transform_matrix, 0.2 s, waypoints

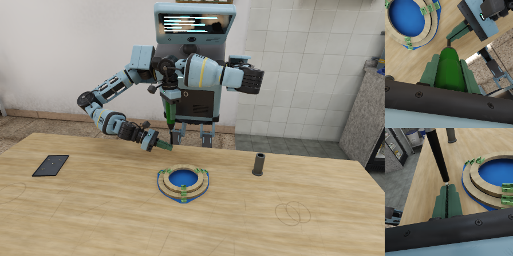R 396 -49 73, 0 94 -33, 100 0 0, 2. L 399 -42 240, -1 1 -100, -81 -59 0, 33. Base. Camera 1271 146 656, -88 -9 -47, -12 99 2
right matrix: 0.002 1.000 -0.003 0.396 0.331 0.002 0.944 -0.049 0.944 -0.003 -0.331 0.073; gripper: 0.002
left matrix: 0.589 -0.808 -0.007 0.399 -0.808 -0.589 0.011 -0.042 -0.013 -0.001 -1.000 0.240; gripper: 0.033
base: 0.000 0.000 0.000

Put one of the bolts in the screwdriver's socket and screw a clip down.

right matrix: 0.002 1.000 -0.003 0.396 0.331 0.003 0.944 -0.049 0.944 -0.003 -0.331 0.074; gripper: 0.000
left matrix: 0.589 -0.808 -0.007 0.397 -0.808 -0.589 0.011 -0.040 -0.013 0.000 -1.000 0.235; gripper: 0.000
